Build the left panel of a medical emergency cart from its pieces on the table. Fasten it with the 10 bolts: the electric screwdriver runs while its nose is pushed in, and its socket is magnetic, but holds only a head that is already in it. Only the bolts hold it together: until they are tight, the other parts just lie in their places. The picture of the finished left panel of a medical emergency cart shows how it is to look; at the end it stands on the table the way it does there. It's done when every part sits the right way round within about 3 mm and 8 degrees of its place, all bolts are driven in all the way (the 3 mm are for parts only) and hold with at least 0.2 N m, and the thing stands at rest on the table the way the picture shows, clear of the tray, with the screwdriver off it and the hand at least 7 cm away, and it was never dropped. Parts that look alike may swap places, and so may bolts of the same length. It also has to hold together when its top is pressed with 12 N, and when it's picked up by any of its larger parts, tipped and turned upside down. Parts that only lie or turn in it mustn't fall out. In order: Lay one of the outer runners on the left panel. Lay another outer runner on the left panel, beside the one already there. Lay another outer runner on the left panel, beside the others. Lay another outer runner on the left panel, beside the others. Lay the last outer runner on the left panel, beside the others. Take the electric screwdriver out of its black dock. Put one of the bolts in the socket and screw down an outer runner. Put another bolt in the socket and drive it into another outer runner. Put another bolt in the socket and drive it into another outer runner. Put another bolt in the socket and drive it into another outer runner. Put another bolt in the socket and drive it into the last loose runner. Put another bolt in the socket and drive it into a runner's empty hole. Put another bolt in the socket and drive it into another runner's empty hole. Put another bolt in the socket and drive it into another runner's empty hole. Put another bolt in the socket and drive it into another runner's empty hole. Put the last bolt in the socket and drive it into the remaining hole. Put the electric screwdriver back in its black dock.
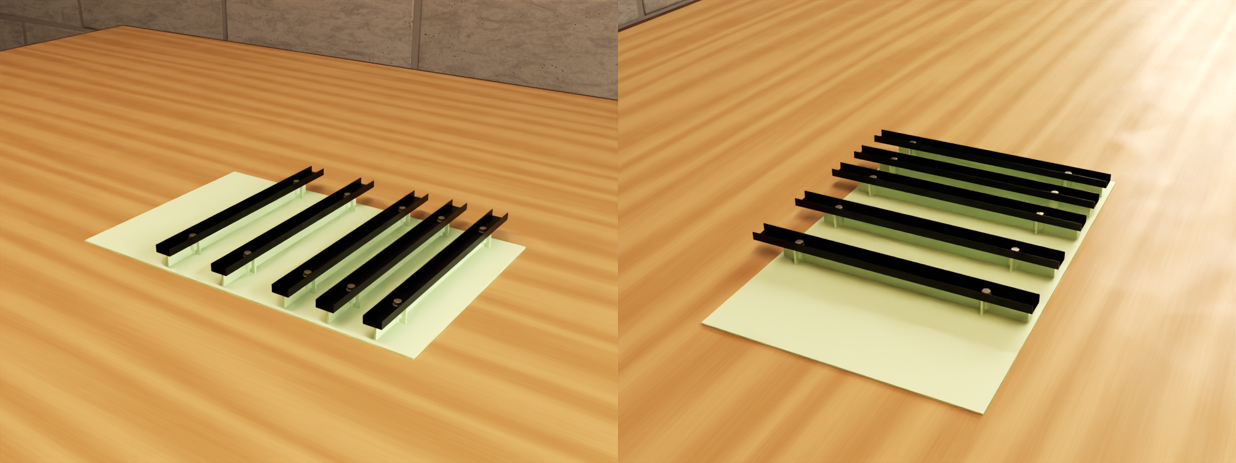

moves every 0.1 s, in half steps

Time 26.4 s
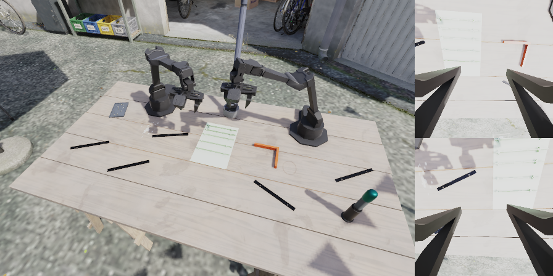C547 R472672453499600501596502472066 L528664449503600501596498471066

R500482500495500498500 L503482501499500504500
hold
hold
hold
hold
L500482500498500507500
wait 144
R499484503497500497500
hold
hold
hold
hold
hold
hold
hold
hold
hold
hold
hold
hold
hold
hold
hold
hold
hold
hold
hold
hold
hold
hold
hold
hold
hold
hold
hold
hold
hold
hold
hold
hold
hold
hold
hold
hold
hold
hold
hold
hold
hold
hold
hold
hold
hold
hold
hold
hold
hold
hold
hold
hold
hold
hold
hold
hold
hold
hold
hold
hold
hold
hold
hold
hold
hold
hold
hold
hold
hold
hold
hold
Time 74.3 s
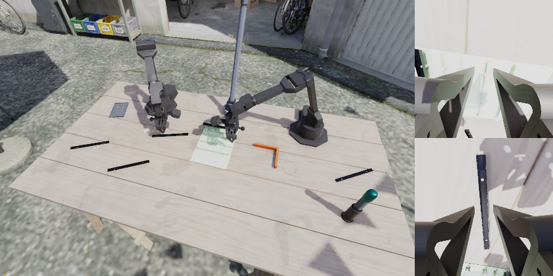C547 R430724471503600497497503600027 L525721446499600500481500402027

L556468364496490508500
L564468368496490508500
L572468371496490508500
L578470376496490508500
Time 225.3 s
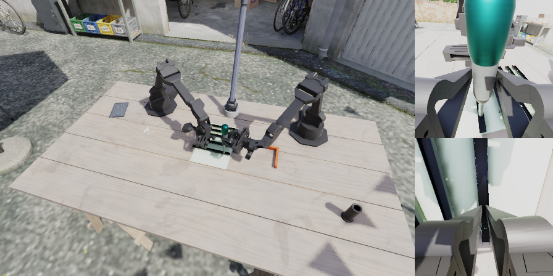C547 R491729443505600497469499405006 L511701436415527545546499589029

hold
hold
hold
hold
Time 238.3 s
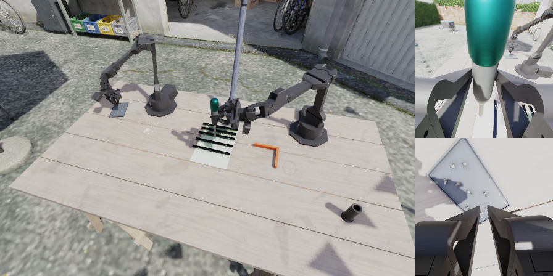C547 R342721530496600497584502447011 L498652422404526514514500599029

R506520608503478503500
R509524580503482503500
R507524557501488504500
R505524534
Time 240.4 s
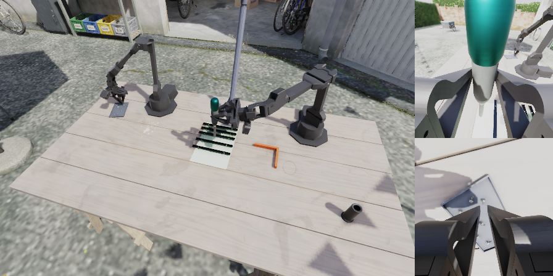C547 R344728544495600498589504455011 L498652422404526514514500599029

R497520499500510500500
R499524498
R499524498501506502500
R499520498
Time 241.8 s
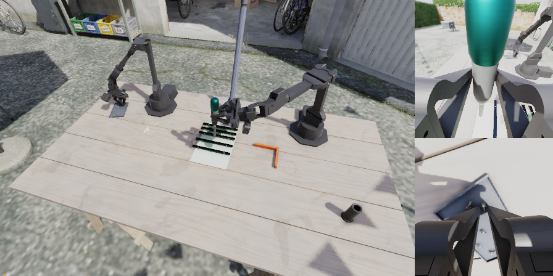C547 R344733544495600499587504451011 L498652422404526514514500599029

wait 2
R501502497500500500489
hold
R499502498
hold
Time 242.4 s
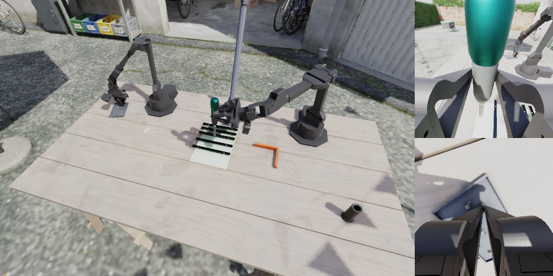C547 R344733544495600498587503451002 L498652422404526514514500599029

hold
hold
hold
hold
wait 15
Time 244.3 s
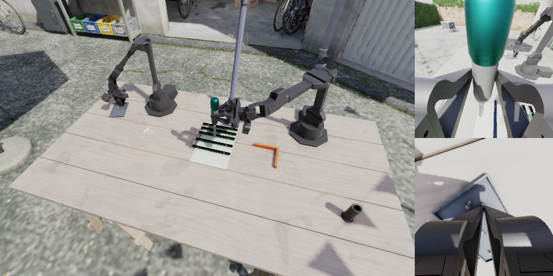C547 R344733544495600498587503451002 L498652422404525514514500599029

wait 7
R496500499 L508436510
R492492501501500504500
R487484500500500506500
R485476501
R485468499
R482456489498502507500
R477450476494504508500
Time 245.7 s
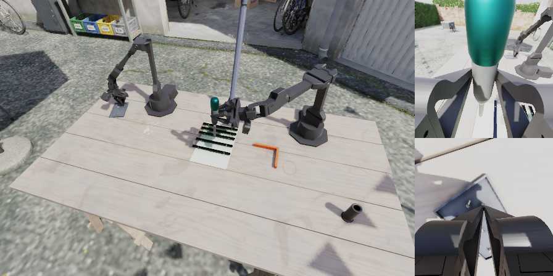C547 R344731543495600498587503451002 L498652422404525514514500599029

R473452452490506508500
R471456428484510508500
R468464397479514505500
R469468373472518505500
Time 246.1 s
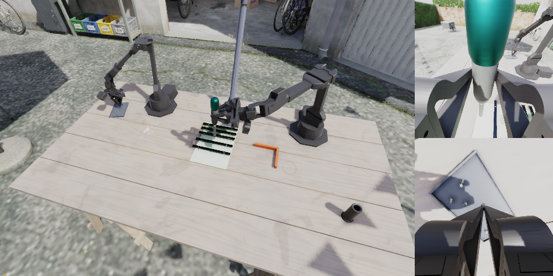C547 R342727534495600492584500446002 L498652422404525514514501599029

R472474357469518502500
R482480350468518499500
R489478345469520496500
R496474343468520494500
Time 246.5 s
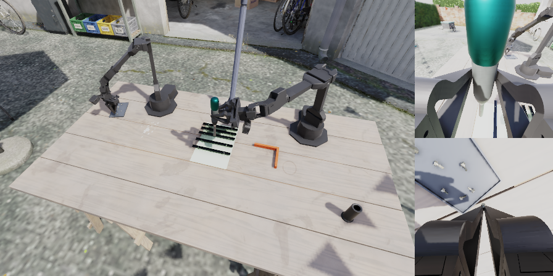C547 R341724512495597476578489438002 L498652422404525514514501599029

R504474342469520490500
R514474345470520487500
R523476346471520485500
R533474347471518483500
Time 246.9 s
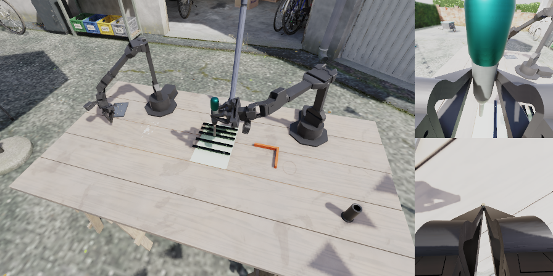C547 R344722488500593462568473432002 L498652422404525514514501599029

R544472351472518480500
R551470355473518478500
R559466359476516474500
R567464363478516472500
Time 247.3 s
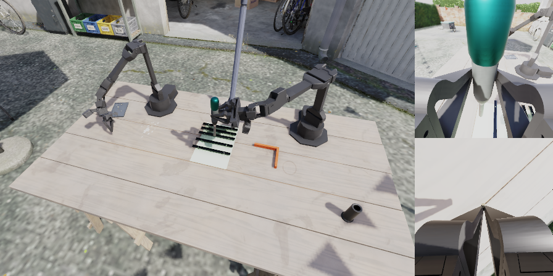C547 R353720467508586450556455431002 L498651423404525514514501599029

R576462366477516470500
R584464371479516469500
R593462377482514466500
R599460383484514465500
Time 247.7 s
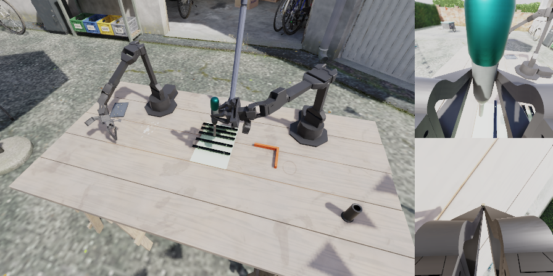C547 R367717447518579441540440431002 L498651423404525514514501599029

R604460390485512463500
R608460397487512462500
R612460402491512461500
R618460406493512460500
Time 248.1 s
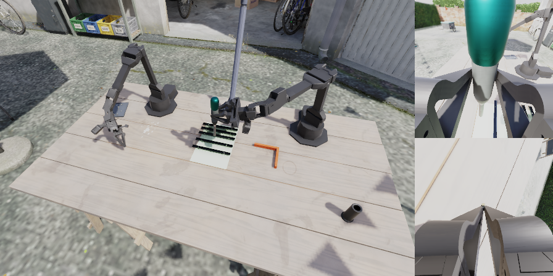C547 R384713432531571436521430432002 L498651423404525514514501599029

R624460412494510458500
R629462421496510457500
R632458429498508456500
R634456434499508456500
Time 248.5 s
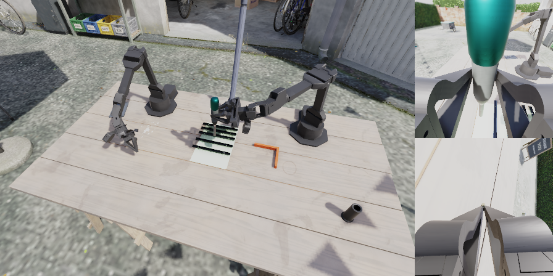C547 R405710421543562434500428431002 L498651423404525514514501599029

R637454442502508457500
R641454449504508456500
R644454456506506456500
R648452461510504454500
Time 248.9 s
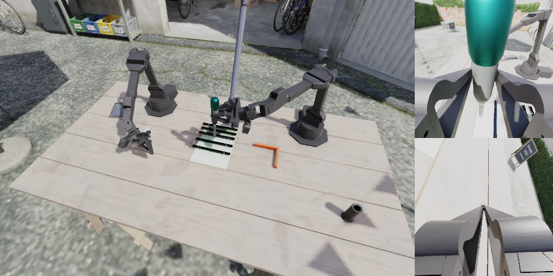C547 R427706414554553435480433428002 L498651423404525514514501599029

R650454469511504454500
R652456475514504455500
R652460487514502455500
R651460496517502456500
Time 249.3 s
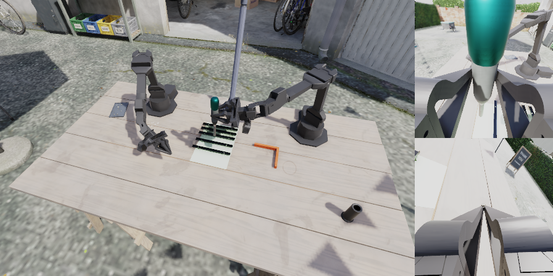C547 R450702411565545439463448423002 L498651423404525514514501599029

R648458506518502455500
R648454510522502454500
R648456518523500456500
R646458525525500457500
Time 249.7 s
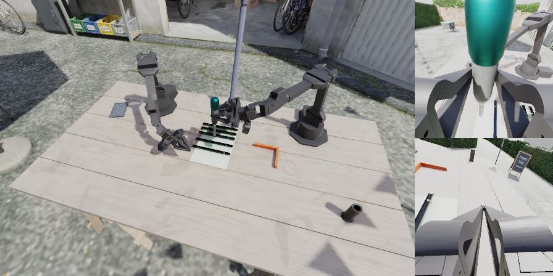C547 R473699413574537444452470417002 L498651423404525514514501599029

R640458532524498460500
R630456533525498462500
R607442528519498468500
R580428523512498473500
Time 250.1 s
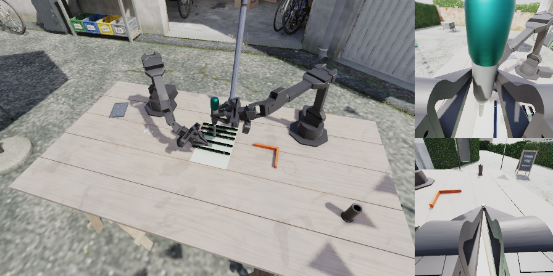C547 R494696419581530450450493414002 L498651423404525514514501599029

R551424512
R527424503497500486500
R512424498
R508426497
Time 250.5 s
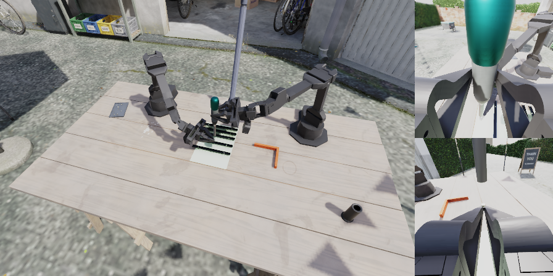C547 R500693421583528452449501414002 L498651423404525514514501599029

R506432498
hold
hold
hold
hold
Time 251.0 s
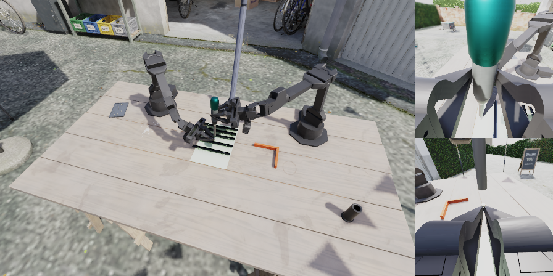C547 R500691421583528452449501414002 L498651423404525514514501599029

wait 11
R506446498
R503438497
R502428495
R502420495490500495500
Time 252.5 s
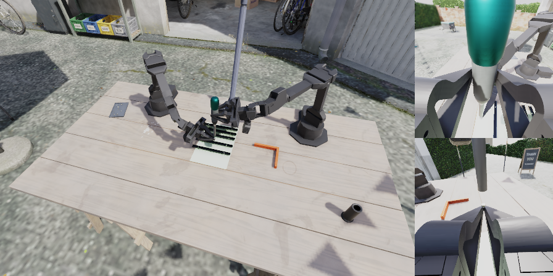C547 R500690421583528452450501414002 L498651423404525514514501599029

R502418495
R503422497
R504428501
R504432501
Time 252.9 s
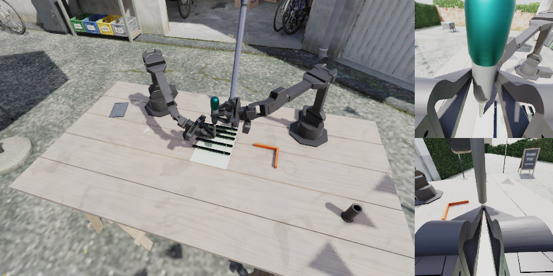C547 R500686421583528451449501414002 L498651423404525514514501599029

R505434502
hold
hold
hold
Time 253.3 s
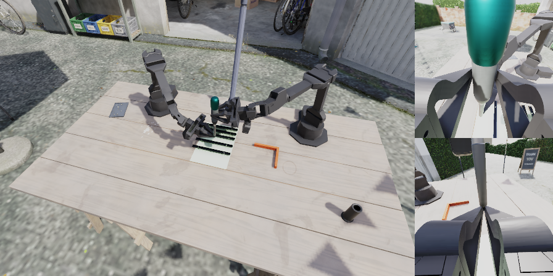C547 R500685421583528451449501414002 L498651423404525514514501599029

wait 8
R504444501 L507446508497498510500
R501450502 L505460502498498507500
R499454503492500494500 L504472499499498504500
R497452503 L504480499
